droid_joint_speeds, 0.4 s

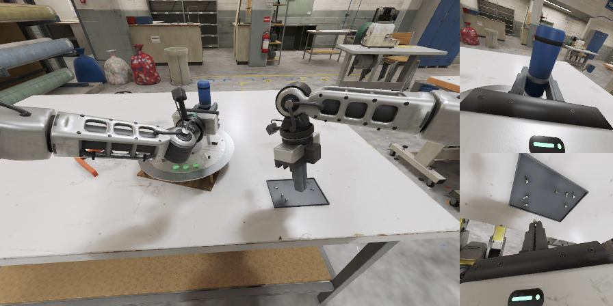R joints 93 38 -96 96 -81 104 21, 415 -201 70, -25 -20 -95, 61 -80 0, 2. L joints 96 22 -115 92 -12 -56 -61, 649 23 180, 96 -27 0, -27 -96 0, 34. Torso joints 280. Base. Head -4 38. Camera 125 -7 406, 79 -6 -61, -7 -100 0

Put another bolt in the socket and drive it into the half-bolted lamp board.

[0.64, -0.40, -0.37, -0.05, 0.42, -0.08, -0.54, 1.00, 0.05, -0.01, -0.04, 0.02, 0.03, -0.01, 0.02, 1.00, -0.008, 0.000, 0.000, 0.000, 0.00, 0.00]
